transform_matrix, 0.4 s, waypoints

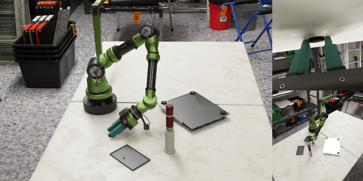R 102 -250 18, -77 -30 -57, 37 -93 0, 27. Camera 422 -1718 1019, -12 87 -47, 99 11 -4
matrix: 0.530 0.365 -0.765 0.102 0.208 -0.931 -0.301 -0.250 -0.822 0.000 -0.569 0.018; gripper: 0.027

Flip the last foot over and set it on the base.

matrix: 0.534 0.366 -0.762 0.102 0.211 -0.931 -0.299 -0.250 -0.819 -0.001 -0.574 0.030; gripper: 0.023
